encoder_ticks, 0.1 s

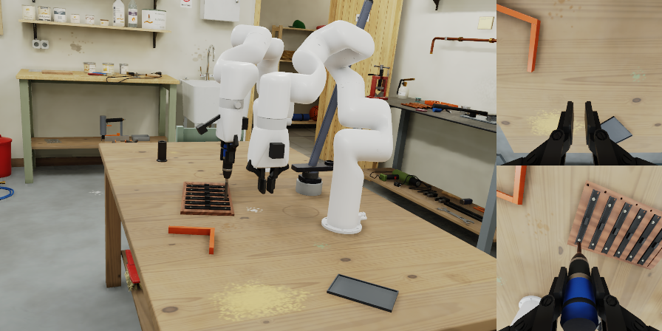R joints 59 22 -4 93 1 64 51, 391 144 197, 1 0 -100, 5 -100 0, 31. L joints 111 36 -133 145 28 64 -131, 380 429 192, 0 0 -100, -100 0 0, 15. Camera 874 1490 560, -37 -89 -27, -93 36 7
2717,2298,2000,3111,2060,2780,2632,31,3308,2455,536,3696,2371,2781,555,15

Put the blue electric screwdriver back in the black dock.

2715,2279,2003,3056,2057,2854,2633,0,3308,2455,536,3696,2371,2781,555,15
